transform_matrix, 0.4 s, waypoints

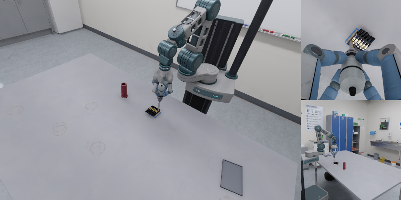R 369 -209 177, 0 1 -100, -36 -93 -1, 26, tips 0 -23 155, 24 0 154, 0 22 154, -23 0 154. Base. Camera 1090 -16 785, -70 -24 -67, -39 92 7
matrix: 0.932 -0.361 0.002 0.369 -0.361 -0.932 0.007 -0.209 0.000 -0.007 -1.000 0.177; gripper: 0.026; thumb: 0.000 -0.023 0.155; index: 0.024 0.000 0.154; middle: 0.000 0.022 0.154; ring: -0.023 0.000 0.154
base: 0.000 0.000 0.000

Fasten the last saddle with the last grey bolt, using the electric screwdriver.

matrix: 0.933 -0.361 0.002 0.369 -0.361 -0.933 0.006 -0.209 0.000 -0.006 -1.000 0.178; gripper: 0.011; thumb: 0.001 -0.004 0.145; index: -0.012 -0.004 0.130; middle: 0.003 -0.008 0.134; ring: 0.010 -0.004 0.132
